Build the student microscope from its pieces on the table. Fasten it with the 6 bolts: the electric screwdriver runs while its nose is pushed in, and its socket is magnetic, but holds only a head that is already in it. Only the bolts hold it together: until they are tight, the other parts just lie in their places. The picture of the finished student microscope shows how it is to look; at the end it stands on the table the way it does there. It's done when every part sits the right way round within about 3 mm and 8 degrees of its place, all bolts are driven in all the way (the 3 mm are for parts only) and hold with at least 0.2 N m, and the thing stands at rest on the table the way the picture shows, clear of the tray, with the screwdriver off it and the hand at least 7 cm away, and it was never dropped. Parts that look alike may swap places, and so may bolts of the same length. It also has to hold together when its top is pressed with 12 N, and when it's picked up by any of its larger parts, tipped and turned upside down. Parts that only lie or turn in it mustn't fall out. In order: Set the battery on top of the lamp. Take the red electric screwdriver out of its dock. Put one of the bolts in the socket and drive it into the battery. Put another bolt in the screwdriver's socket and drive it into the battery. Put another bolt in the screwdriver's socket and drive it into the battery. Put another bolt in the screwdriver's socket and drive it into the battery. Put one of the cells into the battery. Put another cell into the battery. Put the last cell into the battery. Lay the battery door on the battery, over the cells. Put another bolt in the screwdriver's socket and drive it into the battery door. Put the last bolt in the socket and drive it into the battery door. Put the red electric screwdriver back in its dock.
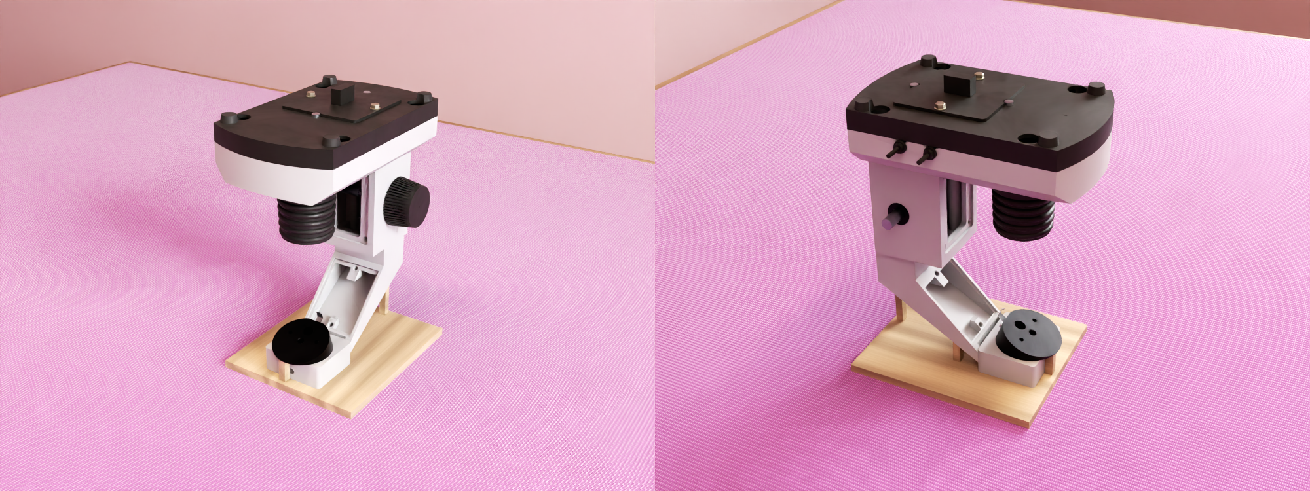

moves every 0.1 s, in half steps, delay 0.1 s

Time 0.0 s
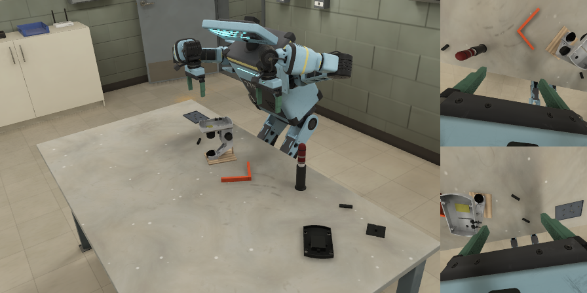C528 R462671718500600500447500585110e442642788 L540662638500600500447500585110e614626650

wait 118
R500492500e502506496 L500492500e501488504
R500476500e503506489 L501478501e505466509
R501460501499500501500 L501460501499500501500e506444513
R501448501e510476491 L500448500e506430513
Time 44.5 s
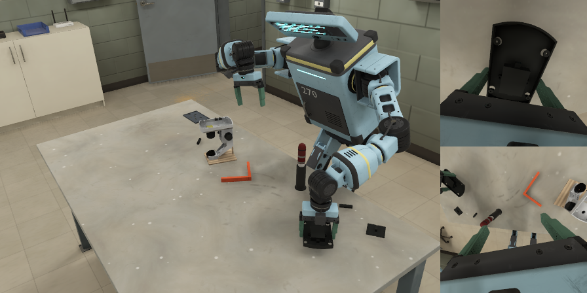C528 R522654630513597477428525565110e500631708 L566729519497600504599503484095e633654549

R499506517448454490500 L471446585529484514500e526482496
R502504517447458494500e492582575 L469446595533484516500
R500502518444460497500 L470446599536484516500
R499502520442462501500 L469448600537484515500
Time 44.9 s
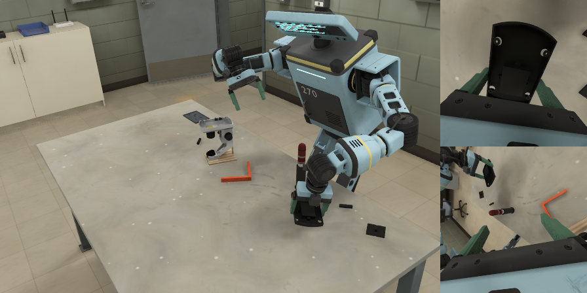C528 R522655633531580449415547523110e495647725 L560717537485596524599516497095e639650548

R496500520439466504500 L468446599537482515500
R496500520439468506500 L468446599539484514500
R497500521437472508500 L469444597539486514500
R497498521434476510500 L468442596539486511500
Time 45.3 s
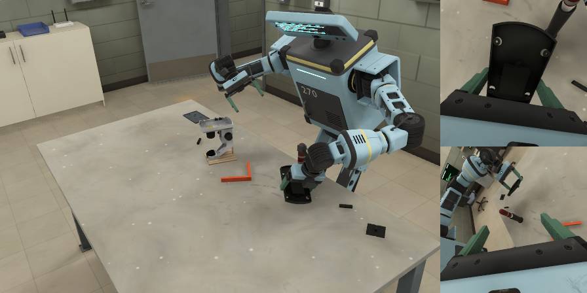C528 R521655638544553428413545479110e498665741 L553706558472584546596524515095e644650548

R496500522434480513500 L469444595539486511500
R496500522435484515500 L466442594539486511500
R499498520437490513500 L466442594541488509500e499504501
R502498511446492511500 L468442596542490508500
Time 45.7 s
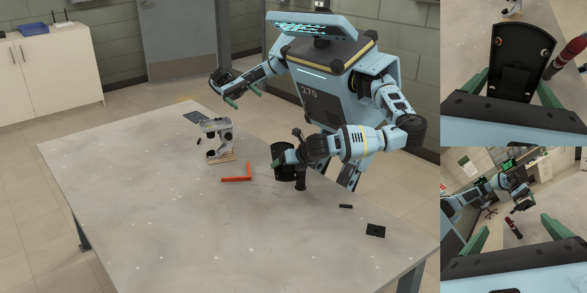C528 R520654643551520417414519452110e508682751 L546693578460566564592525532095e645652548

R506500497460496509500 L469442595541490509500
R511500485474498507500 L471442593541490507500
R514500482 L472438592541492507500
R511500485497500500500 L474438591541494507500
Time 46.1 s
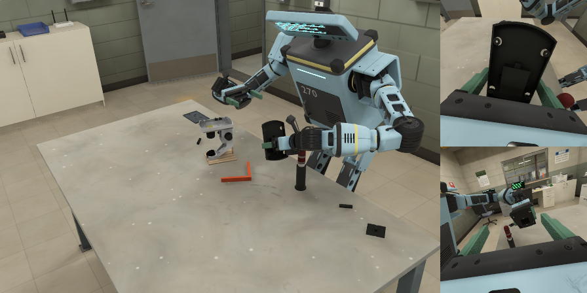C528 R522654642553500415415500447110e516694751 L540680599452542577588518545095e643654549

R506500492 L474440591541496507500
L472440589541496507500
L471444588539496505500
L471450582534498505500
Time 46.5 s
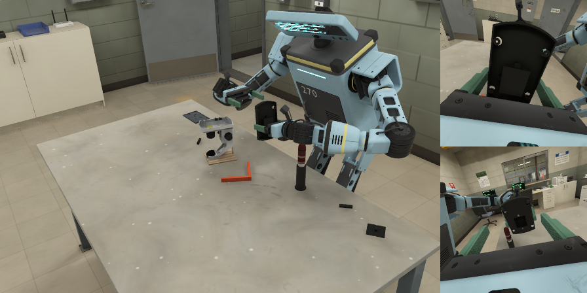C528 R523654640553500415415500447110e517694749 L534667618448516584585507552095e638660550

L473464572525498504500
L477476555517498504500
L482490534508500500500
L488498519
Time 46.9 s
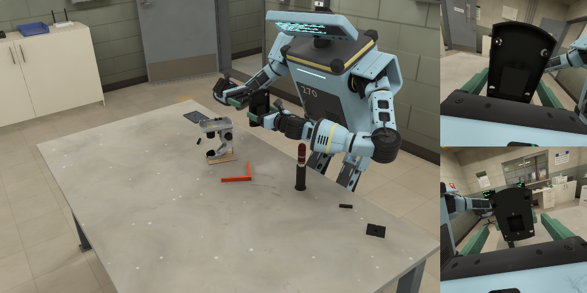C528 R523654640553500415415500447110e517694749 L528661632447501585585500553095e629666554

hold
hold
hold
hold
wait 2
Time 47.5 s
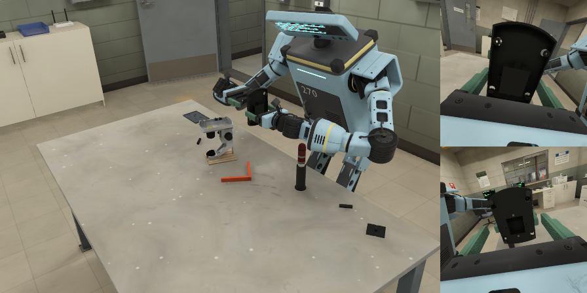C528 R523654640553500415415500447110e517694749 L527661634447501585585500553095e626667555

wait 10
R502500496
R505500490
R511500482
R514500477
R517500474
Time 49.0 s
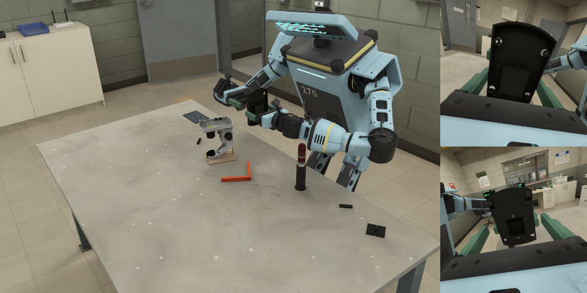C528 R524654638553500415415500447110e517695747 L527661634447501585585500553095e626667555

R517500474
R514500477499500499500
R511500482
R508500488
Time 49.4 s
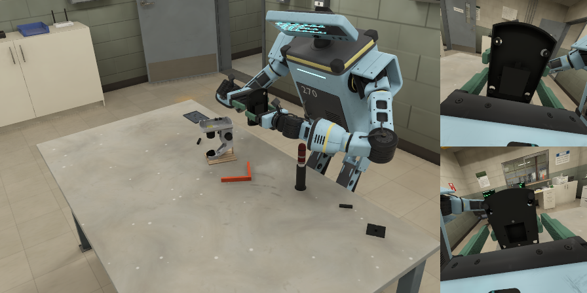C528 R528654633553499415415500447110e517695742 L527661634447501585585500553095e626667555

hold
R500500497
R500500500500500500476
R500500500
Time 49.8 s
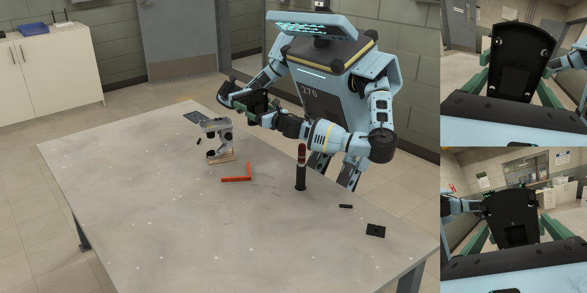C528 R529654631553499415415500447110e517695741 L527661634447501585585500553095e626667555

hold
hold
R500500500500500500490
R500500500500500500490
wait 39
L500500500500500500515
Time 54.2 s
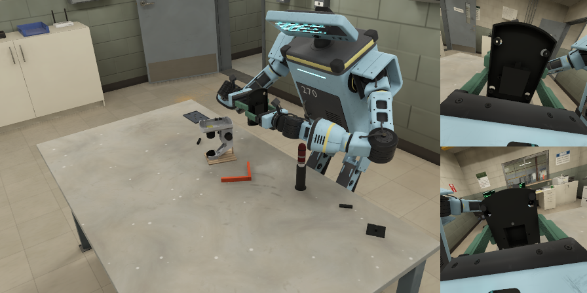C528 R529654631553499415415500447095e517695741 L527661634447501585585500553095e626667555

hold
hold
hold
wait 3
L503500497
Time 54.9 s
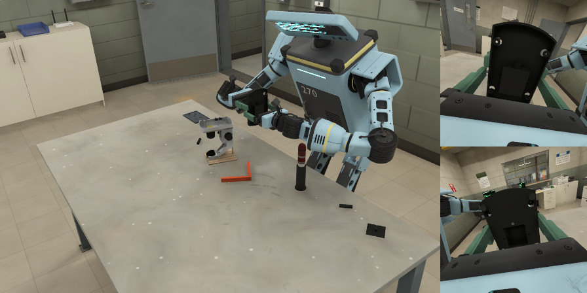C528 R529654631553499415415500447095e517695741 L527661634447501585585500553110e626667555

L506500492
L514500480
L523500466499500501500
R497502503507502499500 L531500456493500504500
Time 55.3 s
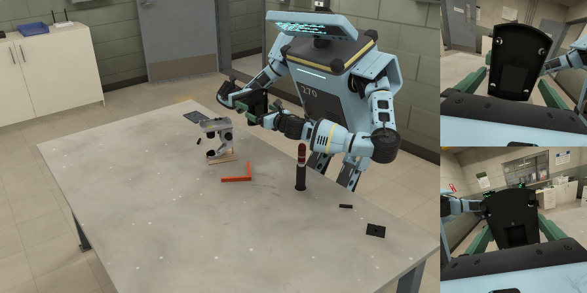C528 R529654631553499415415500447095e517695741 L529661631447501585585500553110e628667554

R490508507517502495500 L532502455482502510483
R479514513533502489500 L529508463468504518500
R469522520548504484500e459444529 L524512476450506526460
R460526528556510482500 L521514487440510532465
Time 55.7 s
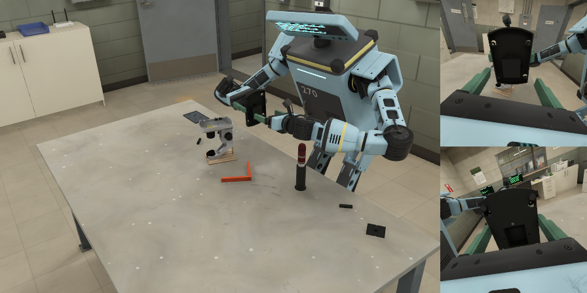C528 R526657633552511415415515449095e513691743 L536662622448511585585518550086e637663551

R457530533562514479500 L519514491436516533477
R457532533565518480500 L519514491433520533500
R457530533566520481500 L519514488433524533500
R456530534565526482500 L519516488436528530500
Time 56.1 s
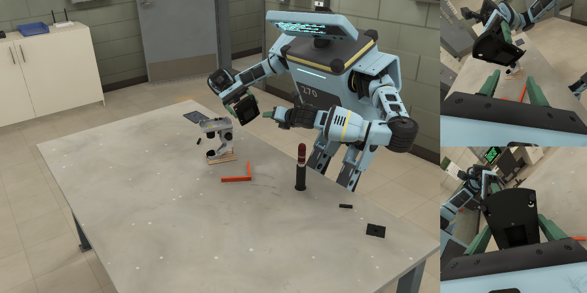C528 R517663640547542422415546473095e505677749 L540665620452538579579557521056e638654549

R454528536565530485500 L519514488436534528500
R457528536562534488500 L521512487438538526500
R455526537560538489500 L521512487438542523500
R455526537557542492500 L522514488441544521500e474468501
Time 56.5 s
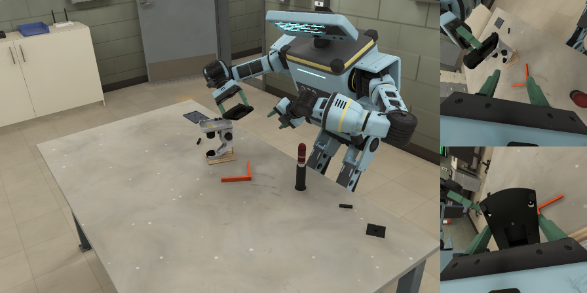C528 R507670647537570439420558518095e499665750 L544668617460563566564571471056e636648548

R454524536555544496500 L521512487444548518500
R454524536554546500500 L521512487445552514500
R455524537552548502500 L522512486447554510500
R454524538549550504500 L522510486449558508500
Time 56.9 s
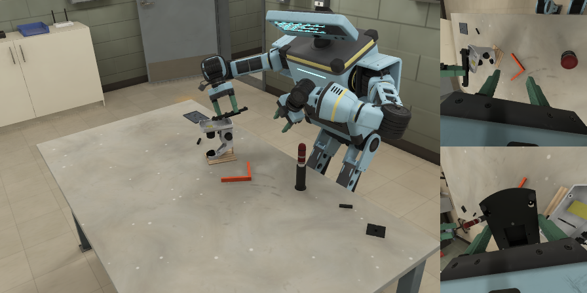C528 R497675655522590462436542564095e497656747 L549670614472583548535555424056e630642549

R454522538546552510500 L522508486452560506500
R455522537542550514500 L522508486455562500500e463470509
R460524533536544513500e495474486 L524510484456564496500
R470530524526534511500e496472493 L524508484459564493500
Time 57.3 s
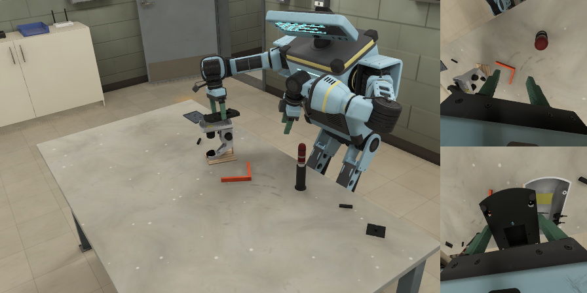C528 R488680663506599489464513593095e495650742 L554673611486596525493524403056e622636551

R481534515516522509500 L522506486464566492500
R490536509508512503500 L521506487471566491500
R497528503503504500500 L520504490479566492500
R500516500 L519504491488566495500
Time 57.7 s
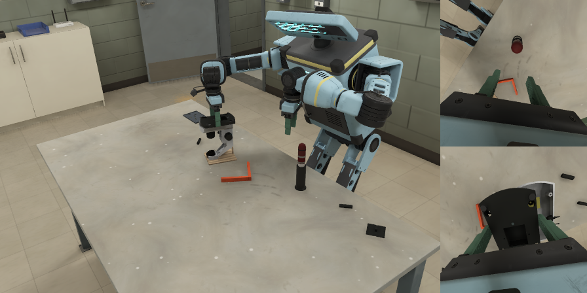C528 R484687666500600500478500598095e495648741 L558674608499600504448503415056e615632553

R501506499 L519506491493568498500
L519504491497568500500
L517504492500566500500
L516506494501566499500e519504494
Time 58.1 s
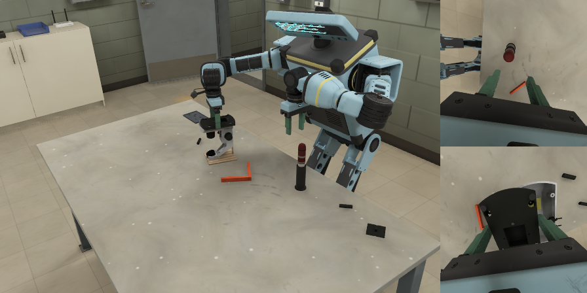C528 R484689666500600500478500598095e495649741 L562675606500600499413500451056e616633553

L517506492501568499500
L517506492500568500500
L517508492500566500500
L516508494500562500500
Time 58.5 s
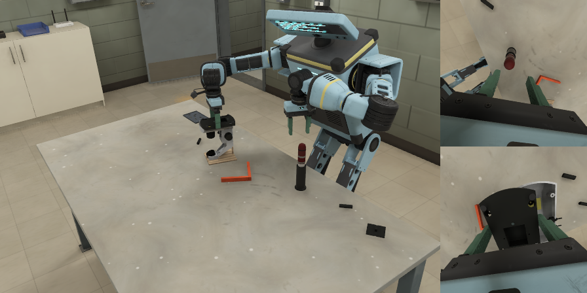C528 R484689666500600500478500598095e495648741 L566676604500600500400500499056e620635552

L514512495500556500500
L512522495500544500500
L509530498500528500500
L504532499500514500500
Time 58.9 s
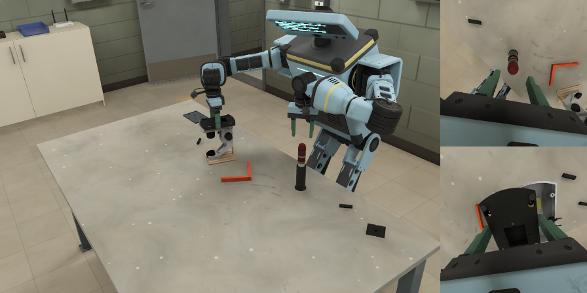C528 R484689666500600500478501598095e495648741 L569680603500600500406500535056e623638551

L501526499500506500500
L500516500
L500506500
hold
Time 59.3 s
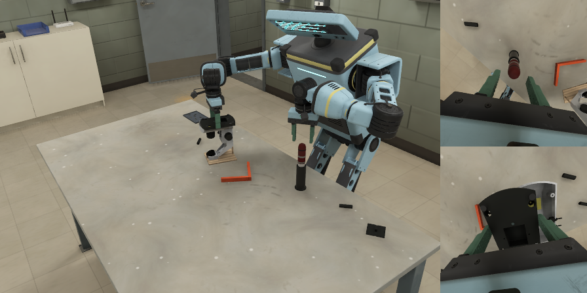C528 R484689666500600500478500598095e495648741 L569685603500600500408500539056e624641550

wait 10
R500500503
R498500507
R498500510
R497502511
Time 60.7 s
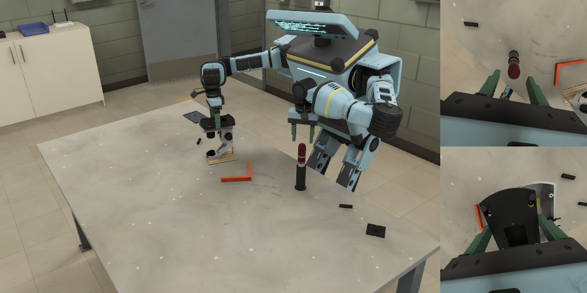C528 R484689667500600500478500598095e495648742 L569684603500600500408500539056e624641550

R497502511
R498502513
R499502511
R498502510
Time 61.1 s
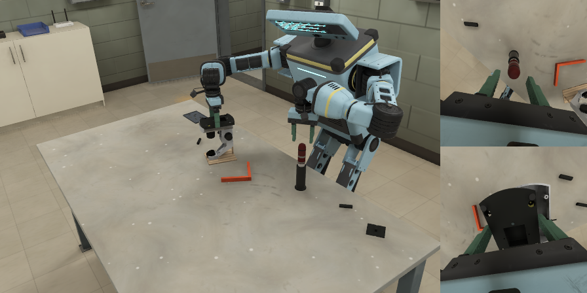C528 R483689670500600500478500598095e495649744 L569684603500600500408500539056e624641550

R497500511
R497500511
R497500511
R498502510
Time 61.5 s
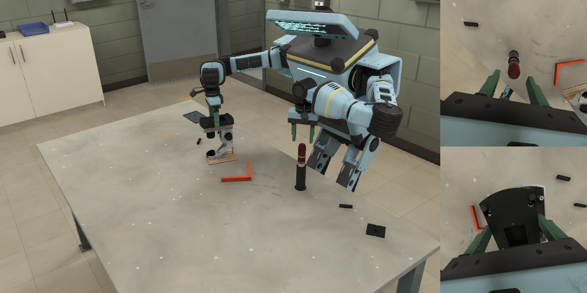C528 R482690672500600500478500598095e496649747 L569684603500600500408500539056e624641550

R498502510
R497502511
R498500513
R499502511
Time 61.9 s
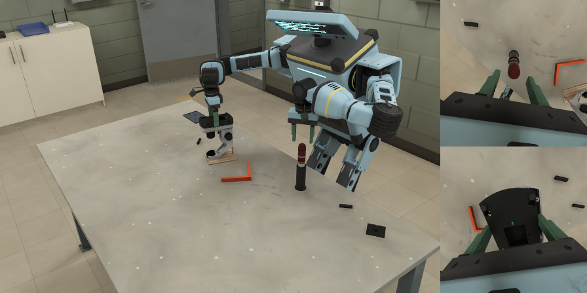C528 R482690674500600500478500598095e496649749 L569684603500600500408500539056e624641550

R498502510
R497502511
R498502510
R500504508
